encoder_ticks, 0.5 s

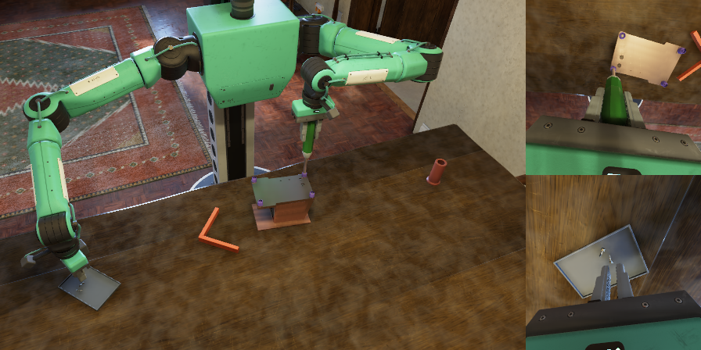R joints 57 77 -70 78 -95 76 -114, 527 -653 43, 0 0 -100, -91 -42 0, 11. L joints 98 30 -82 117 102 -97 -96, 455 65 294, -1 0 -100, -9 -100 0, 29. Torso joints 599. Camera 1303 -425 1096, -65 27 -71, 36 93 2
2695,2922,1247,2937,971,2911,747,11,3164,2388,1116,3380,3208,940,952,29,599

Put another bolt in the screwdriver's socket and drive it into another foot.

2695,2922,1244,2937,971,2908,748,11,3054,2370,1228,3384,3152,846,969,1,601
